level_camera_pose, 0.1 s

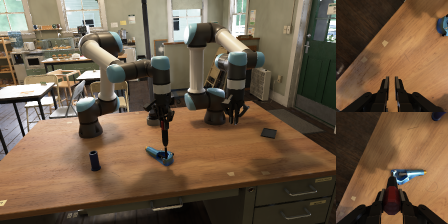R -36 430 956, 1 100 0, -62 1 79, 27. L 284 428 969, 0 100 -1, -79 1 62, 12. Camera 659, -2 37 93, 100 4 0
R491608489501600500438501579027 L571607492500600499421501562012

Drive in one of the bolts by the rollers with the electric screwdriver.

R491608489501600499438501579000
